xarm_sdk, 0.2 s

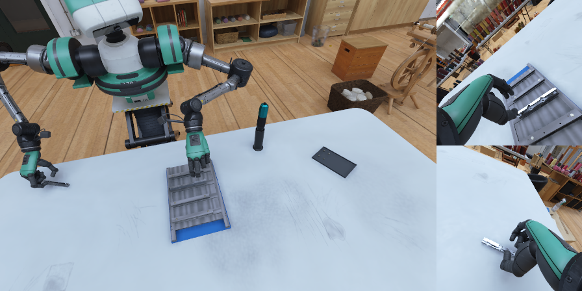R 359 -383 27, 10 24 -97, 92 -38 0, 13, tips 18 27 107, 18 67 108, 7 43 74, -10 40 66, -21 39 59. L 523 206 113, 11 -3 -99, -99 5 -12, 30, tips 15 -24 125, 24 -69 126, 7 -70 126, -10 -41 66, -21 -39 59. Base. Camera 998 214 694, -70 12 -71, 22 97 -5
right.set_servo_cartesian([359.1, -383.2, 27.0, 179.9, -15.1, 67.7])
right.set_gripper_position(115)
right.move_thumb(17.7, 27.1, 106.6)
right.move_index(17.5, 67.2, 107.6)
right.move_middle(6.7, 43.1, 74.2)
right.move_ring(-9.7, 40.3, 66.2)
right.move_little(-21.3, 38.9, 59.3)
left.set_servo_cartesian([523.2, 205.7, 113.0, -173.3, -1.4, -93.1])
left.set_gripper_position(268)
left.move_thumb(14.8, -24.3, 124.6)
left.move_index(23.6, -69.4, 125.6)
left.move_middle(6.6, -69.7, 125.6)
left.move_ring(-9.8, -40.5, 65.8)
left.move_little(-20.9, -38.8, 59.1)
base.move(0.0, 0.0, 0.0)

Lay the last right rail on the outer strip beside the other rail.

right.set_servo_cartesian([358.4, -383.7, 22.7, 179.9, -15.1, 67.7])
right.set_gripper_position(112)
right.move_thumb(17.7, 27.8, 106.6)
right.move_index(17.6, 66.4, 107.5)
right.move_middle(6.7, 43.1, 74.3)
right.move_ring(-9.7, 40.4, 66.2)
right.move_little(-21.0, 38.8, 58.7)
left.set_servo_cartesian([523.2, 205.8, 113.0, -173.5, -1.4, -93.1])
left.set_gripper_position(267)
left.move_thumb(14.9, -24.1, 124.6)
left.move_index(23.6, -69.5, 125.6)
left.move_ring(-9.8, -40.5, 65.9)
left.move_little(-20.9, -38.8, 59.2)
base.move(0.0, -0.2, 0.0)
